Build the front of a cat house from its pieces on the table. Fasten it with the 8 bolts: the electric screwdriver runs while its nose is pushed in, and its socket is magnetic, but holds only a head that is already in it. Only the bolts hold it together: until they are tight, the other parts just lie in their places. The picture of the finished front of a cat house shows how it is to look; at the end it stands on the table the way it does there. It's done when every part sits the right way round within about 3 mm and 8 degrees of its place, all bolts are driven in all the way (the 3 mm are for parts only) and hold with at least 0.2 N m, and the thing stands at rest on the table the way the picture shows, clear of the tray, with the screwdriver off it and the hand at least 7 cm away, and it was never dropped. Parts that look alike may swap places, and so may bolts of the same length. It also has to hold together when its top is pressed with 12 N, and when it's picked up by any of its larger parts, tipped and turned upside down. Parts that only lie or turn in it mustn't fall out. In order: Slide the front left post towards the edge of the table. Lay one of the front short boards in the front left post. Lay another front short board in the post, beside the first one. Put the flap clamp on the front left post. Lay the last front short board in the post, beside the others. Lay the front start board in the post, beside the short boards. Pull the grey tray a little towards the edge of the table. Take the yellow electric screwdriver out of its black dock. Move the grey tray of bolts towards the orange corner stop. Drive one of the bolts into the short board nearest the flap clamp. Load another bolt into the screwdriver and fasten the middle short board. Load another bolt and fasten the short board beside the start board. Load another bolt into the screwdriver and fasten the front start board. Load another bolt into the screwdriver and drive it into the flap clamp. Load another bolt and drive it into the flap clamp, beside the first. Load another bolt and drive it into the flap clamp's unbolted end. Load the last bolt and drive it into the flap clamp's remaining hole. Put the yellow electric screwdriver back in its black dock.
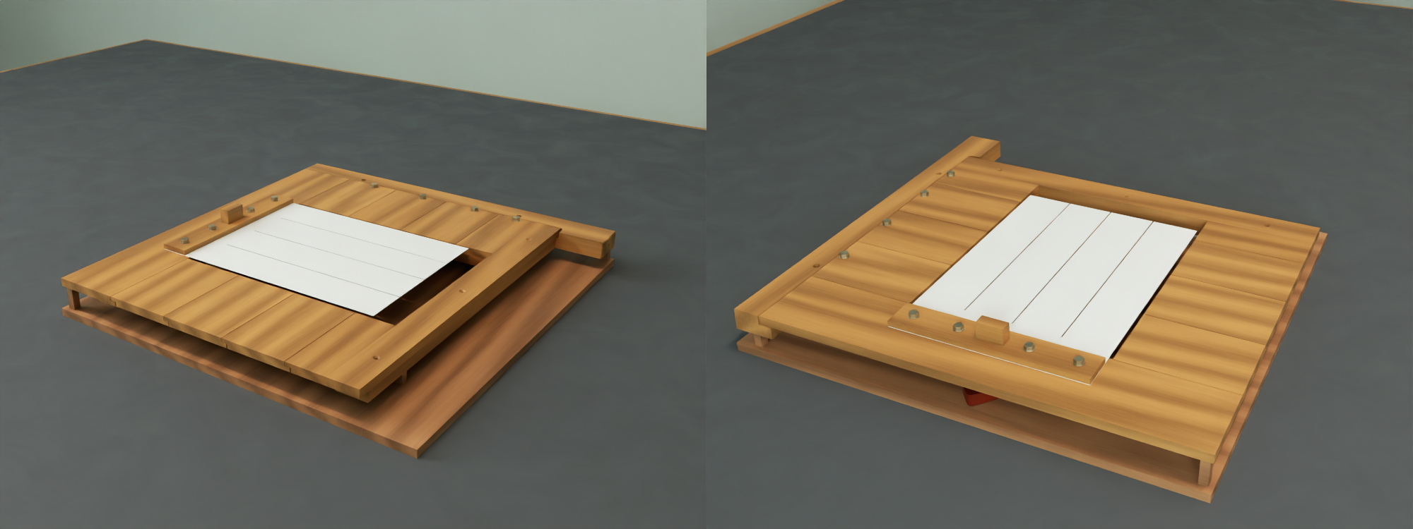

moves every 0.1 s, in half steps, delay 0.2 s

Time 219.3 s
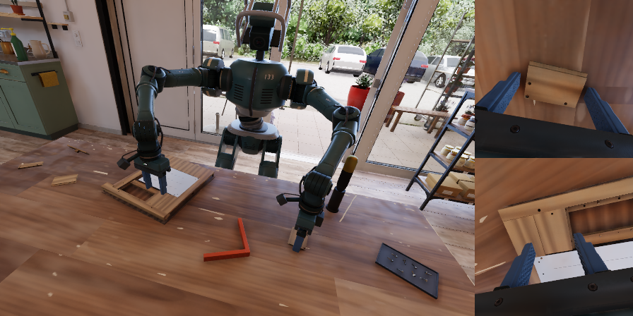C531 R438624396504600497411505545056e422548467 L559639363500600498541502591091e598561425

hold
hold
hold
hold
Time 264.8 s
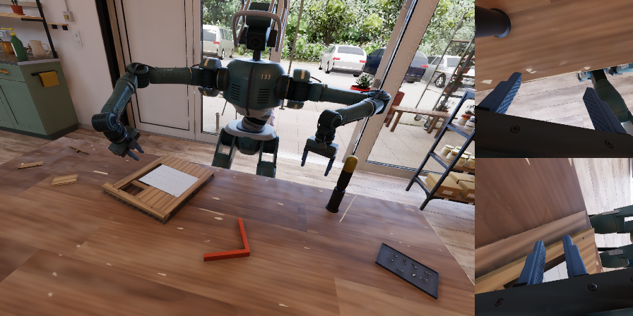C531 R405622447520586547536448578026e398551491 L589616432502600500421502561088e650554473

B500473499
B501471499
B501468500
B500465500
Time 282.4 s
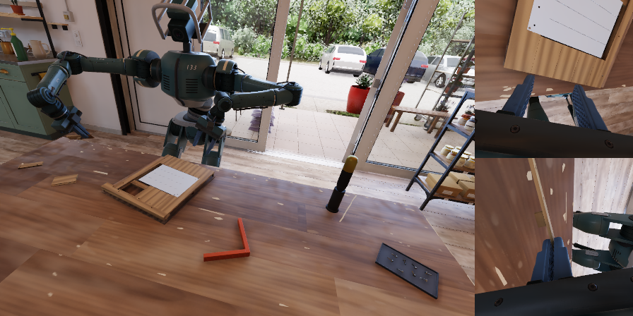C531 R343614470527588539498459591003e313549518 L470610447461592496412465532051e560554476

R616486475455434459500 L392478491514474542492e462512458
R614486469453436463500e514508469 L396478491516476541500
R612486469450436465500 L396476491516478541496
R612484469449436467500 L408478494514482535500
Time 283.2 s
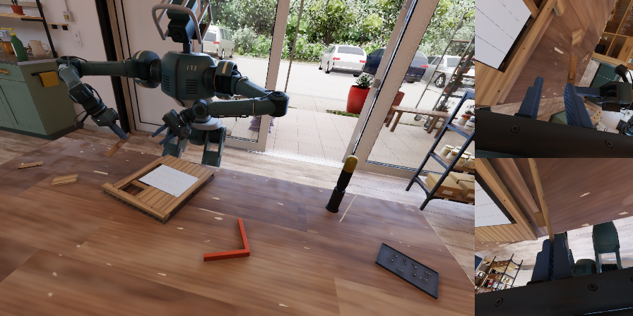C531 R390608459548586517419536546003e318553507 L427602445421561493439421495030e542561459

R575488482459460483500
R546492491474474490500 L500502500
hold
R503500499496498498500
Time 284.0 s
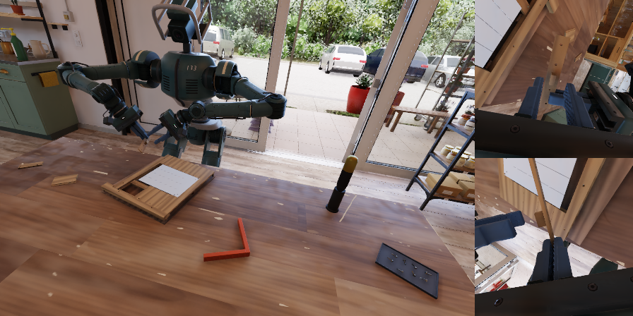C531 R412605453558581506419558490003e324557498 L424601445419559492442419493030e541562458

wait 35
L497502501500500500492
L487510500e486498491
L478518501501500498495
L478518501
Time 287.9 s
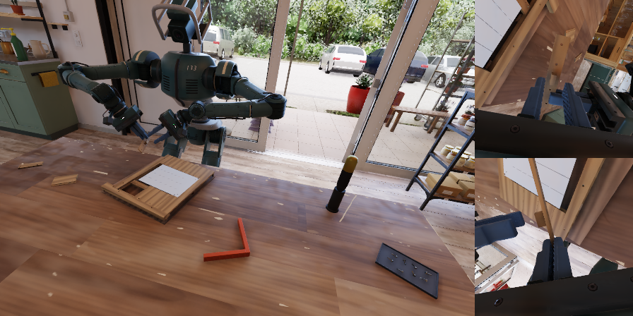C531 R412605453558581506419558490003e324557498 L424602445419559492442419493022e541562458

L485514499
L490510498
L492508498
L491506500
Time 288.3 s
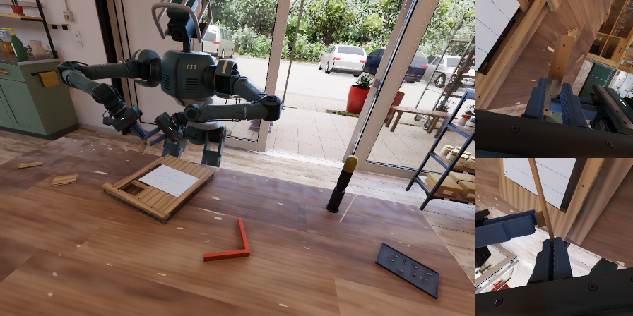C531 R412605453558581506419558490003e324556498 L420605445420559493441419492021e537563455

L491506500500502500503
L494504499
L498502499500500500496
hold
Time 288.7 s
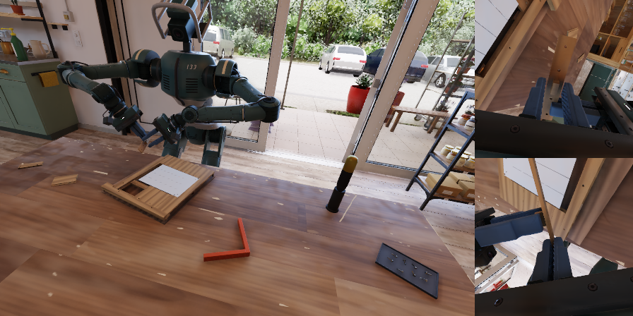C531 R412605453558581506419558490003e324556498 L418607445420559493441420493024e535565454

hold
L500500500500500500480
hold
hold
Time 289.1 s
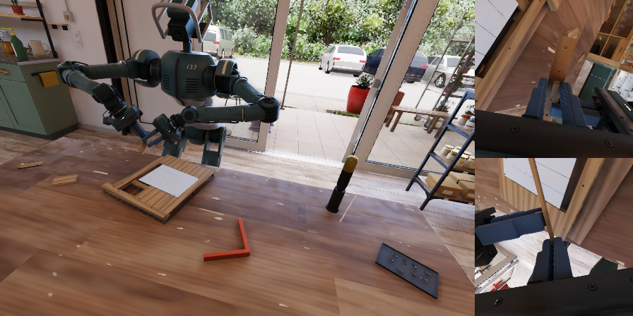C531 R412605453558581506419558490003e324556498 L418607445420559493441419493020e535565454

hold
hold
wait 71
R500498500500500500515
R500498500500500500511
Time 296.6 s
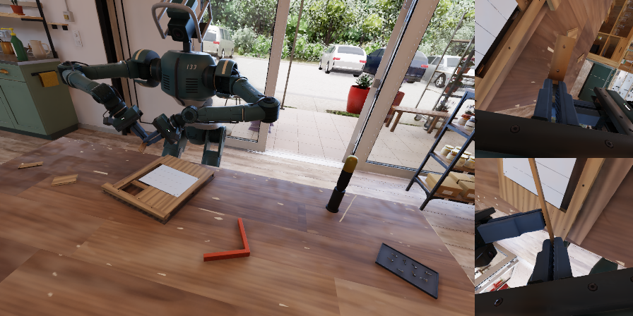C531 R412605453558581506419558490003e325556498 L418607445420559493441419493006e535565454

hold
hold
R494494499
R484480497
R477470493 L507502494498502495500
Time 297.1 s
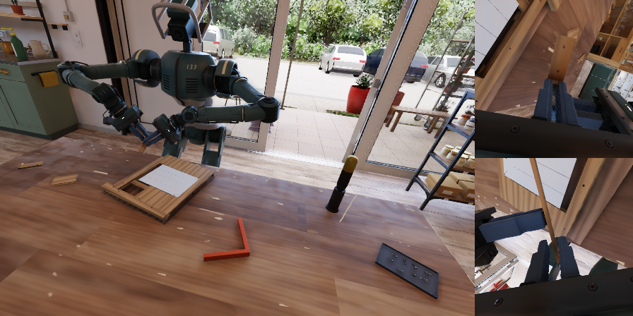C531 R412605453558581506419558490014e325556498 L418607445420559493441420493006e535565454

R475466493 L523510484494506484500
R470476493496494503504 L544520468489510471500
R464496487489482506500 L562528452486516458500
R449514476478468510510 L577532443486522449500
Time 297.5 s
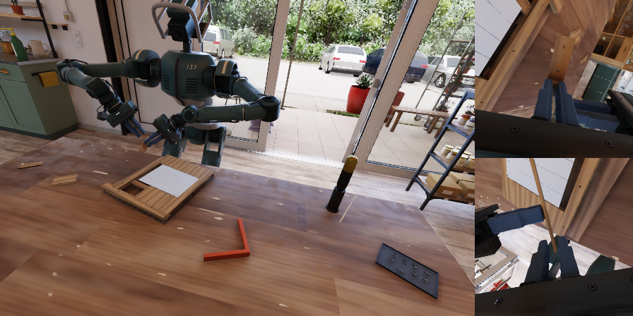C531 R408600452558581506419558490014e323554500 L420607443423563493437422495006e535563454

R429524467469452514500 L583532442488526446500
R415526465465442519508 L587534441489528444500e483464490
R411528465464436521500 L591534439491530443500
R410532467466434521508 L590532440495530445500
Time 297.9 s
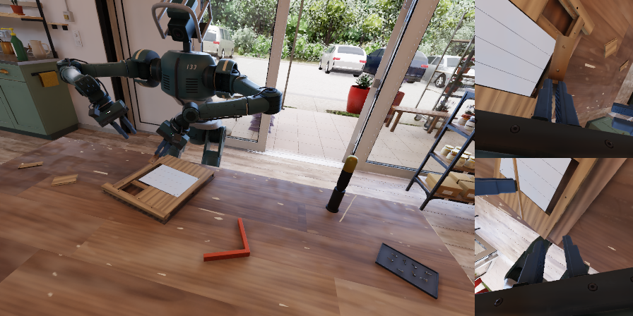C531 R397601447551586506421550465026e322554501 L435613432446584496416447512006e535556453

R406538465470432521500 L591532443497530446500
R405534462473430520509 L578528451498528453500
R408532461476428522500 L560534462500522462500
R409528458478428523508 L539538474501514474500
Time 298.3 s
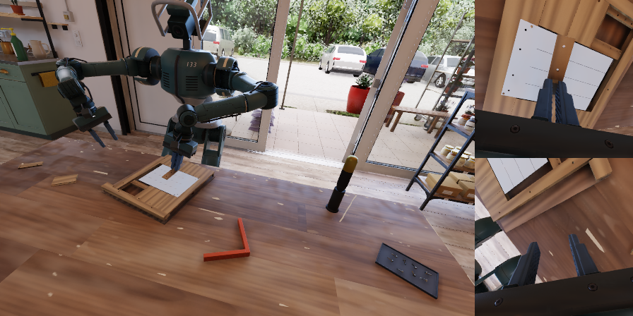C531 R378607439536593504443525422042e321554502 L454618419483598500407484533006e529550450

R410526456480426524500 L519540487
R409528458484426524508 L508532497499502497500
R410532460487430523500 L502516501
R419528464491438520504
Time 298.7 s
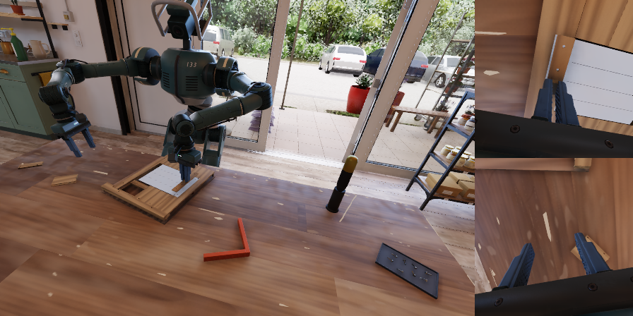C531 R360613430519598503488506401058e323555500 L463625413502600502410501544006e524552448

R435522469494448517500
R457512478497464512500 L500500500
R481506489499482506500
hold
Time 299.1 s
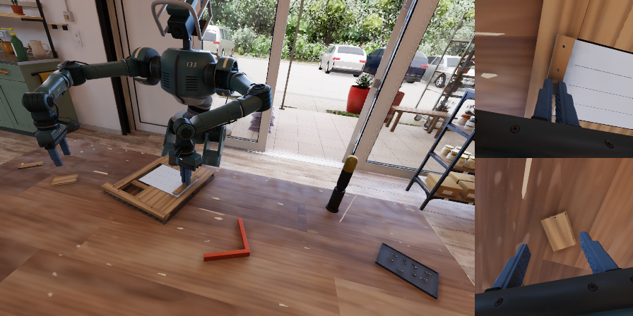C531 R343619423504600502532500405070e326556497 L463627413502600501410501544006e524553448

hold
hold
hold
hold
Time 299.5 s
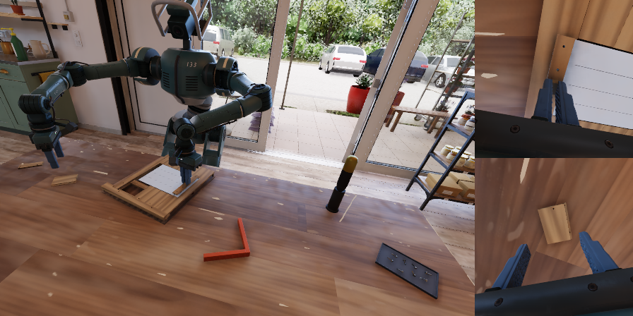C531 R341620422501600502539501408070e327556496 L463627413502600501410501544006e524553448

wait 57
L500502500
L500508500501500498500
L501514503502502496500
L501514503
L501510503
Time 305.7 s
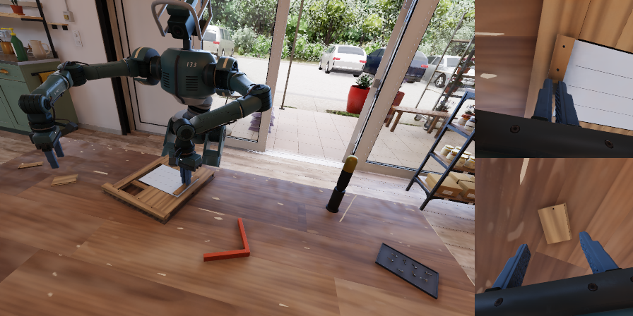C531 R341620422501600501539501408070e327556496 L463628413503600502410502544006e524553448

hold
L500502500500500500514
L500502500503500499509
hold
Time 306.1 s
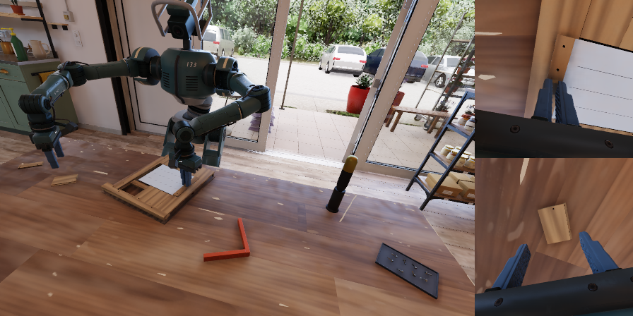C531 R341620422501600501539501408070e327556496 L463630413503600502410502545006e523554448

hold
hold
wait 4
Le508530506
hold
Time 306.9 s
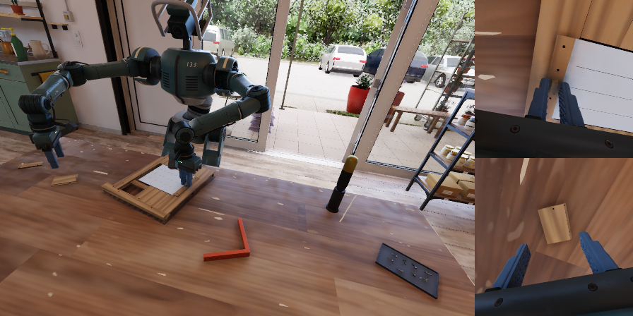C531 R341620422501600501539501408070e327556496 L463630413504600503411502545015e523554448

hold
hold
hold
hold
hold
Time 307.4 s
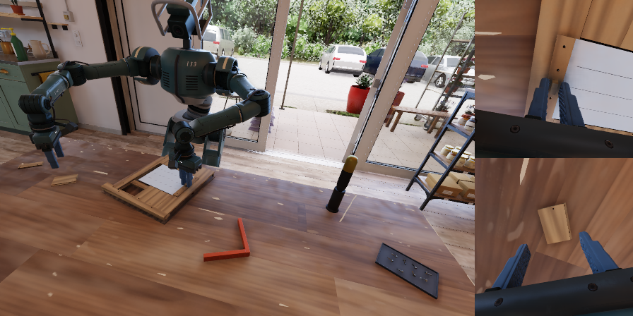C531 R341620422501600501539501408070e327556496 L463630413504600503411502545015e524558448

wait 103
R500508500 L500492500
R499524497 L500478500
R500526496 L500468500
R501514498 L501468498
R501504498 L502476501
hold
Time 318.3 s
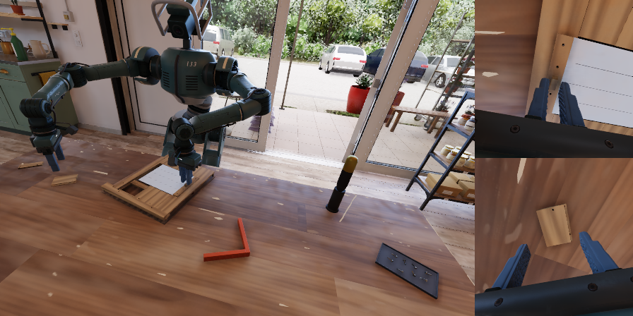C531 R341623421501600502539501408070e328557495 L463626413504600503411502545015e524556448

R500500500 L500496500
hold
hold
hold
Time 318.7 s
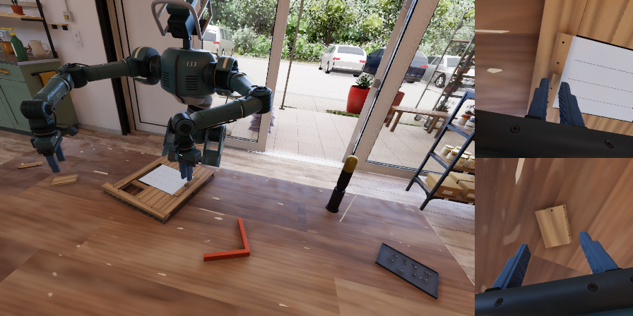C531 R341624421501600501539501408070e328558495 L463623413504600503410502544015e525555448

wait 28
R500502500500500500495
R500518500
R500538500498500499494
R499554502
R499558502500502500497
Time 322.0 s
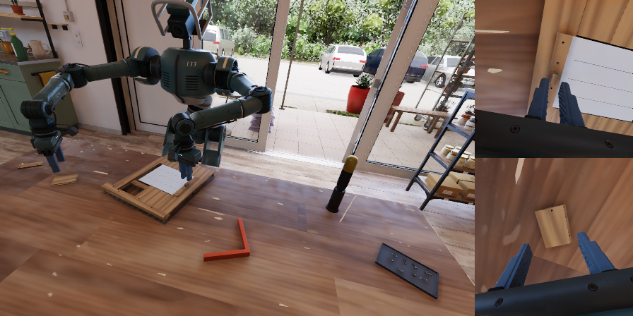C531 R341625421501600501539501408065e328558495 L463623413504600503410502545015e525555448

R499550502
R498536499499500502500
R498522499
R497514501
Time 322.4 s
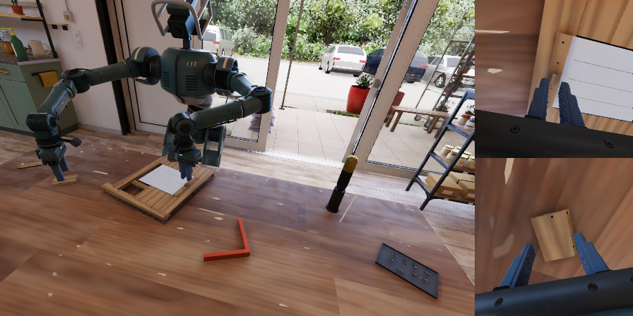C531 R341636422501600501538501408057e329563494 L463623413504600503411502545015e525555448

R499508502
R500504500498500499503
hold
R500498500500500500496
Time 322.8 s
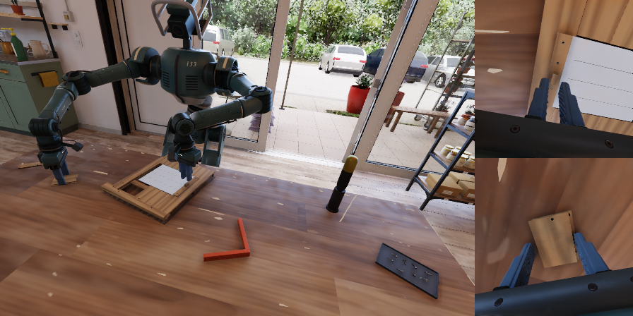C531 R341639422500600501539501408057e330565494 L463623413504600503411502545015e525555448

R500498500500500500486
hold
hold
hold
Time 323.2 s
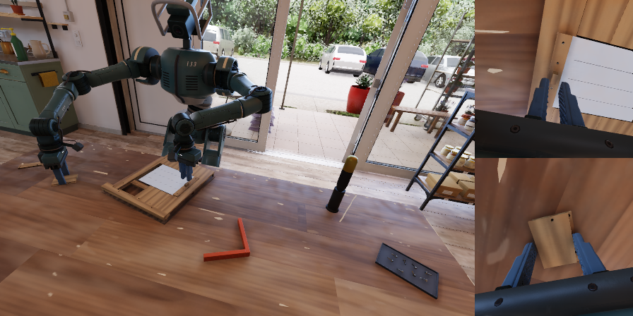C531 R341639422501600500539500408050e330565494 L463623413504600503410502545015e525555448

R500500500500500500494
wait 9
R500500500500500500515
R500500500500500500508
hold
hold
hold
